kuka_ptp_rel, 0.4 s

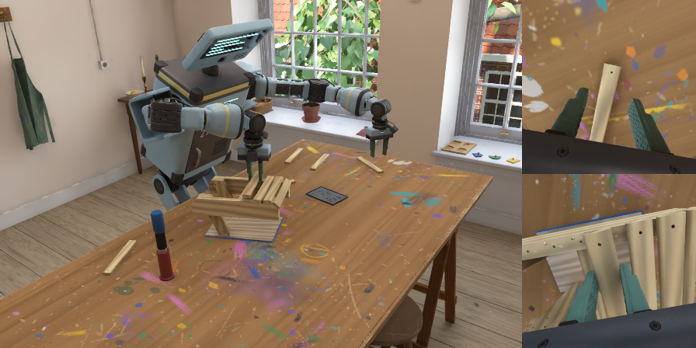R joints 134 37 -111 117 -81 75 -40, 432 -148 189, 0 0 -100, 90 45 0, 27. L joints 104 50 -87 51 88 -81 147, 593 515 89, 0 0 -100, -56 -83 0, 50. Torso joints 420. Base. Camera 1427 -1298 868, -59 70 -40, 78 62 -6

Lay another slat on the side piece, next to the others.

R: GRIP(0.0)
L: PTP_REL {A1 -0.55, A2 -0.58, A3 0.10, A4 -1.29, A5 -0.07, A6 0.59, A7 0.23}
